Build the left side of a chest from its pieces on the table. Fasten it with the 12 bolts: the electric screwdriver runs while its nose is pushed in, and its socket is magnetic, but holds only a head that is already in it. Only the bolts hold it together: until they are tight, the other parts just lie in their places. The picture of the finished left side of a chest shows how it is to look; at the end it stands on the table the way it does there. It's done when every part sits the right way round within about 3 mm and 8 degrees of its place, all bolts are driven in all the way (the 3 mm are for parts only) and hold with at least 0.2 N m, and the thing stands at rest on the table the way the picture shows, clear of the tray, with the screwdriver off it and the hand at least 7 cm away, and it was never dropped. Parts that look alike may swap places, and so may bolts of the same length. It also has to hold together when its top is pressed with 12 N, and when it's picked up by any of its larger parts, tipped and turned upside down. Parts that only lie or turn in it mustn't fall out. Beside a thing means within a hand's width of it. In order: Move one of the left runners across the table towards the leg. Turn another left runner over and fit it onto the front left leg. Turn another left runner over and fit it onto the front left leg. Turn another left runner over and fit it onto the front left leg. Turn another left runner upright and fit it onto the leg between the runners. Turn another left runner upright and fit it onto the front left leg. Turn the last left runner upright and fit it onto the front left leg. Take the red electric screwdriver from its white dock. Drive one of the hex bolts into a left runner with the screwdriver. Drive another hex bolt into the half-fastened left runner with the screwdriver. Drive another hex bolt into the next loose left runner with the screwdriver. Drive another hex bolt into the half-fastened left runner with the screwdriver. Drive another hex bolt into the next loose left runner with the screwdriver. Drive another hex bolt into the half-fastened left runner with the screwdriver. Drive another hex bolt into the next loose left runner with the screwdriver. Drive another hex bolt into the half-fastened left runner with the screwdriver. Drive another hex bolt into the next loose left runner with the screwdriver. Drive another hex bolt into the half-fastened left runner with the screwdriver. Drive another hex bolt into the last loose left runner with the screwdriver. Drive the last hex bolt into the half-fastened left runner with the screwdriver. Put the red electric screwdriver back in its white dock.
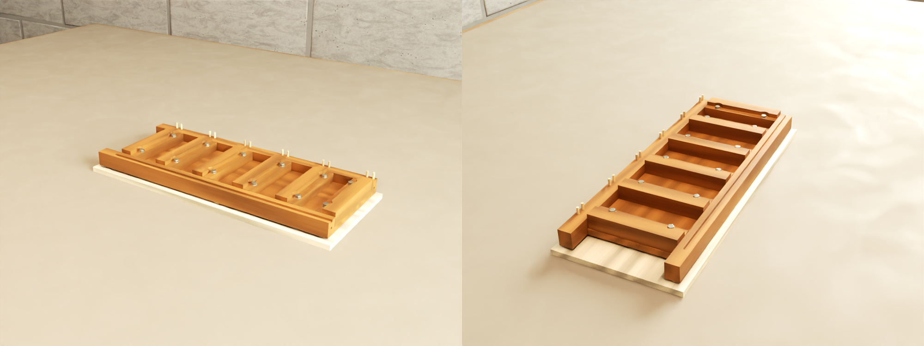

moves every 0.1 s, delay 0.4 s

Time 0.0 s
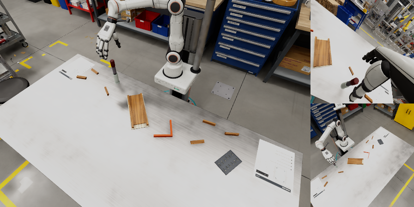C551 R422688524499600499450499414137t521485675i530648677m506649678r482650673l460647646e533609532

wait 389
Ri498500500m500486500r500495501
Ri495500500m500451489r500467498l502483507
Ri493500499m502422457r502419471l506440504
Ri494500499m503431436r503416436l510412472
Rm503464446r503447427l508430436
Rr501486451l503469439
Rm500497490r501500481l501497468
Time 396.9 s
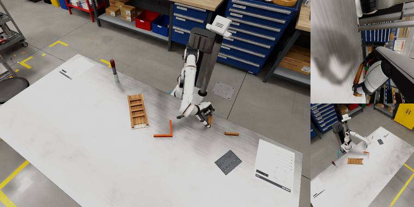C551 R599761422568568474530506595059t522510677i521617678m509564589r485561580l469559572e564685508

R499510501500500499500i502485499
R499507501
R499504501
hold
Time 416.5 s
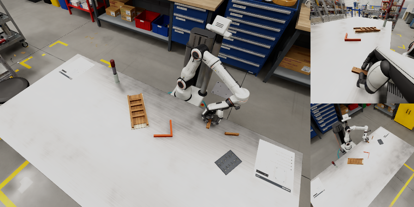C551 R601770420480587454408499538003t524549654i525585657m509562605r486557594l470555584e581684516

Rt501503498i501497498m500500497r500501497l500500498
Ri501497498m500500495r500500496l501500496
Rr500500496
R499499500m500500495r500500496l501501496
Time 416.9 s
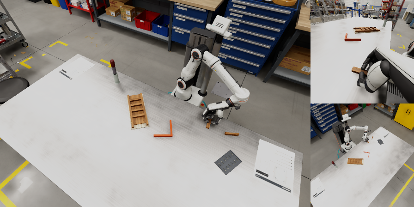C551 R602770420480587454408499538000t524552655i526581657m509562605r486557594l470555584e581684516

Rt500504499m500500496r500500496l501501496
Rm500500496r500501496
Rm500500496r500501496l500501497
Rm500500496r500501497l500501497
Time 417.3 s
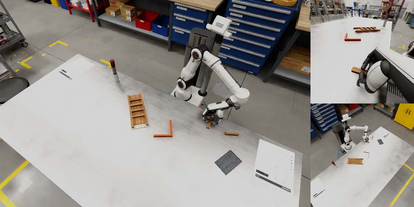C551 R602770420480587454408499538000t524551654i526581657m509562601r486557590l470556581e581684516

Rm500501496r499501497
Rr499502498l500501498
Rm500501498r499502498
hold
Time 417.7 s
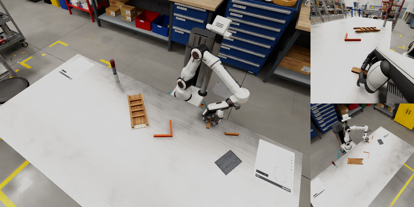C551 R602770420480587454408499538000t524551655i526581657m509562596r486558585l470557577e581684516

Rr500501499
hold
hold
hold
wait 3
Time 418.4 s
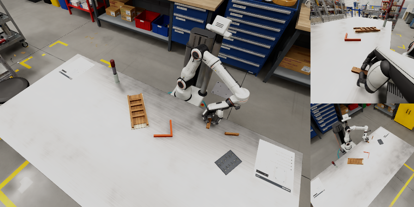C551 R602770420480587454408499538000t524551655i526581657m509563591r486560581l469558574e581684516

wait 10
R499496500t501504498
R498487500
R494480500500501500500
R487476500500503500500
R480479499500504500500
R474485499500506500500
R467491499500507500500
R457494499500509501500
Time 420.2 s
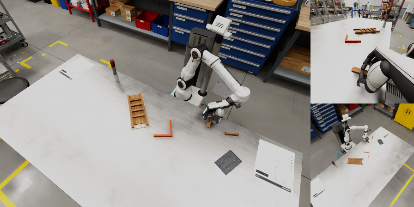C551 R600765420480587454408499539000t525551655i526581657m509563591r486560581l469558574e580683517

R451497499500510501500
R449498499500511500500
R449498499500511500500
R449498499500511501500
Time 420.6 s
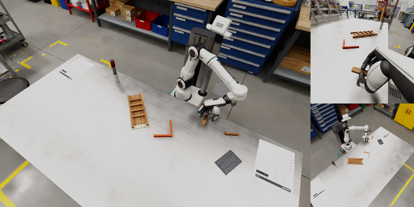C551 R589758419477587456411500546000t525551655i526581657m509563591r486560581l469558574e576682520

R450498499500512501500
R451499499500512501500
R449499499500511501500
R448498500500511500500
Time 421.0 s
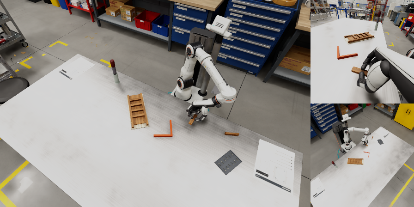C551 R567757419471587460419500559000t525551655i526581657m509563591r486560581l469558574e572682522

R449497501500512500500
R450497499500512501500
R451498498500511501500
R450498498500511501500
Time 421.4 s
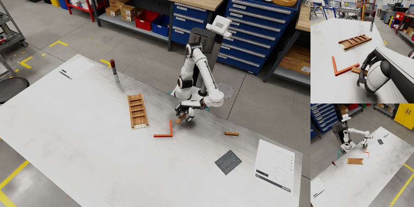C551 R544756419465587466430500571000t525551655i526581657m509563591r486560581l469558574e570682521

R449497498500512501500
R449497498500512501500
R448496498500512501500
R449497498500512501500
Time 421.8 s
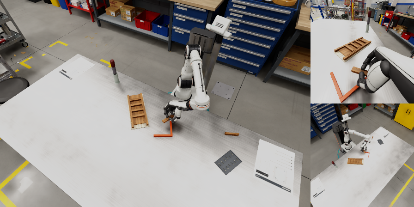C551 R522755419461588473443501582000t525551655i526581657m509563591r486560581l469558574e568683516

R452498498500511501500
R455498498500510501500
R459499498500510501500
R467503499499508501500
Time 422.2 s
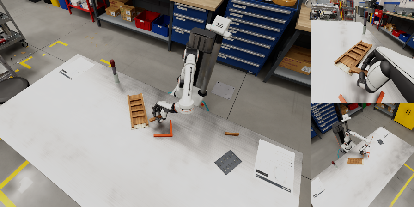C551 R499754419457588481459500591000t525551655i526581657m509563591r486560581l469558574e563685506

R479507500499505501500
R489510501
R496511501
R500509501500500500500
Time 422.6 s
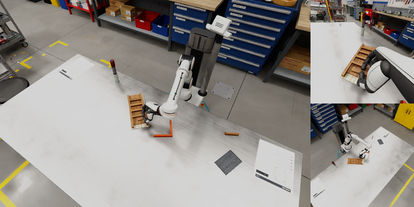C551 R479754419455589489475500597000t525551655i526581657m509563591r486560581l469558574e555690494

R501505501
hold
hold
hold
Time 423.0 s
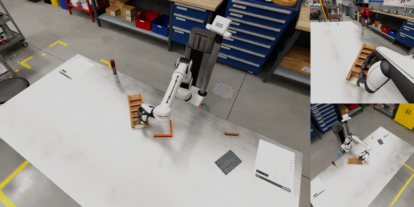C551 R472758419454588490479500598000t525551655i526581657m509563591r486560581l469558574e552692491

hold
hold
hold
hold
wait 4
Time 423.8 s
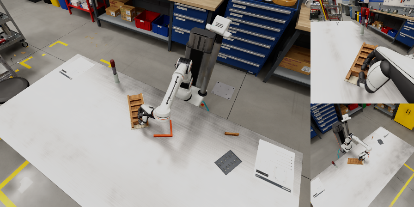C551 R472760419455589490479500598000t525551655i526581657m509563591r486560581l469558574e552693491

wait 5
Ri500497499
hold
hold
hold
Rt500504498
Ri501496498
hold
hold
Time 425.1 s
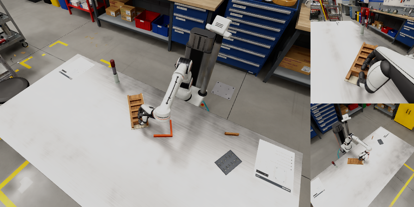C551 R472760419455589490479500598000t525552655i526581657m509563591r486560581l469558574e552693491

hold
hold
hold
hold
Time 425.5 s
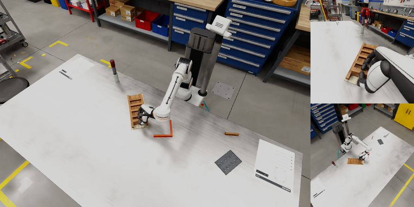C551 R472760419455589490479500598000t524552654i526581657m509563591r486560581l469558574e552693491

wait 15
R500501501500500501500
R501506501501500502500
R501509501
R500508501
R499505501
R498502501
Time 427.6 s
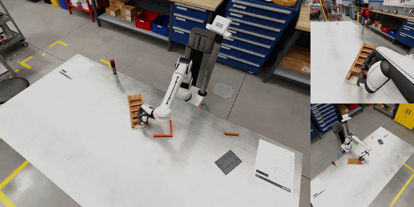C551 R472760419454588491479500598000t524552654i526581657m509563591r486560581l469558574e552693491

R498501501
R500502501499500502500
R501503501499500504500
R501503501500500503500
